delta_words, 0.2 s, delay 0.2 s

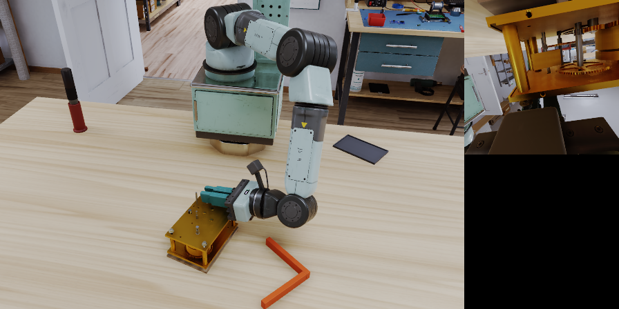R -57 620 741, -88 19 44, -44 2 -90, 11. Camera 719, 0 56 83, 100 0 0

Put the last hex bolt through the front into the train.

R down 5 close 11
